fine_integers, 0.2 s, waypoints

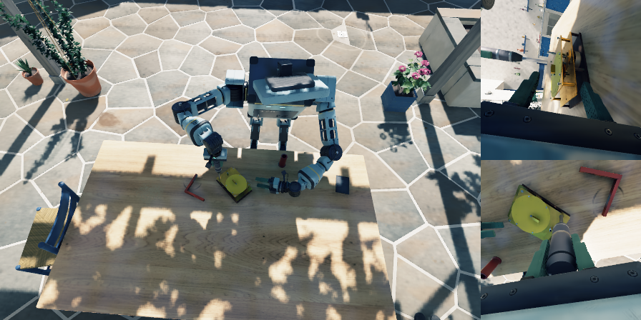R 512 -309 1019, -1 1 -100, 0 -100 -1, 34. L 517 -83 838, -22 -96 -17, 4 17 -99, 66. Base. Camera 1157 -151 2187, -50 -3 -86, -6 100 0
51191,-30860,101882,-31282,17,142,3402,51683,-8308,83772,-2662,-22841,19239,6617,0,0,0

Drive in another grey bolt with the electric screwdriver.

50838,-30902,101681,-31309,2,206,2418,51667,-8300,83785,-2661,-22843,19233,6617,7,-16,0
